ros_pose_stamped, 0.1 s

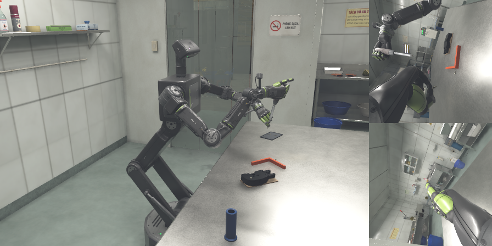R 596 27 454, 21 95 24, 96 -15 -23, 0, tips 66 95 80, 22 47 77, 5 45 76, -12 44 75, -29 47 75. L 529 178 151, 65 -23 -72, -4 94 -33, 0, tips 18 -41 106, 19 -53 107, 7 -45 62, -10 -43 56, -22 -41 51. Base. Camera 695 -1679 749, -35 89 -30, 93 36 -2
right_pose: {position: {x: 0.5957, y: 0.0266, z: 0.4539}, orientation: {x: -0.522, y: -0.329, z: -0.551, w: 0.562}}
right_gripper: {position: 0.0000}
right_thumb: {thumb_x: 0.0657, thumb_y: 0.0946, thumb_z: 0.0797}
right_index: {index_x: 0.0218, index_y: 0.0472, index_z: 0.0768}
right_middle: {middle_x: 0.0049, middle_y: 0.0454, middle_z: 0.0758}
right_ring: {ring_x: -0.0115, ring_y: 0.0437, ring_z: 0.0748}
right_little: {little_x: -0.0289, little_y: 0.0472, little_z: 0.0748}
left_pose: {position: {x: 0.5290, y: 0.1780, z: 0.1510}, orientation: {x: -0.074, y: 0.925, z: -0.151, w: 0.341}}
left_gripper: {position: 0.0000}
left_thumb: {thumb_x: 0.0176, thumb_y: -0.0406, thumb_z: 0.1057}
left_index: {index_x: 0.0189, index_y: -0.0535, index_z: 0.1074}
left_middle: {middle_x: 0.0067, middle_y: -0.0451, middle_z: 0.0623}
left_ring: {ring_x: -0.0101, ring_y: -0.0432, ring_z: 0.0562}
left_little: {little_x: -0.0218, little_y: -0.0414, little_z: 0.0510}
base: {forward: 0.0000, left: 0.0000, turn_left: 0.000}

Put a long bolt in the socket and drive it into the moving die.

right_pose: {position: {x: 0.5956, y: 0.0267, z: 0.4543}, orientation: {x: -0.524, y: -0.329, z: -0.550, w: 0.562}}
right_thumb: {thumb_x: 0.0640, thumb_y: 0.0954, thumb_z: 0.0799}
right_index: {index_x: 0.0220, index_y: 0.0473, index_z: 0.0739}
right_middle: {middle_x: 0.0050, middle_y: 0.0459, middle_z: 0.0726}
right_ring: {ring_x: -0.0117, ring_y: 0.0443, ring_z: 0.0720}
right_little: {little_x: -0.0289, little_y: 0.0468, little_z: 0.0733}
left_pose: {position: {x: 0.5305, y: 0.1496, z: 0.1643}, orientation: {x: 0.001, y: 0.915, z: -0.164, w: 0.368}}
left_thumb: {thumb_x: 0.0196, thumb_y: -0.0523, thumb_z: 0.0995}
left_index: {index_x: 0.0222, index_y: -0.0407, index_z: 0.0982}
left_middle: {middle_x: 0.0066, middle_y: -0.0451, middle_z: 0.0622}
left_ring: {ring_x: -0.0103, ring_y: -0.0434, ring_z: 0.0560}
left_little: {little_x: -0.0210, little_y: -0.0416, little_z: 0.0516}
